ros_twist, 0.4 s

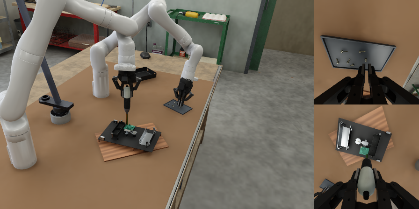R 365 42 226, 2 -2 -100, -95 -31 -1, 30. L 558 374 43, -7 -34 -94, 97 -23 0, 6. Camera 830 -972 829, -25 82 -51, 94 33 6

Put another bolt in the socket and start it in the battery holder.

right_twist: {linear: {x: 0.001, y: 0.000, z: 0.014}, angular: {x: 0.00, y: 0.00, z: 0.00}}
right_gripper: {position: 0.021}
left_twist: {linear: {x: 0.000, y: 0.000, z: 0.000}, angular: {x: 0.00, y: 0.00, z: 0.00}}
left_gripper: {position: 0.008}
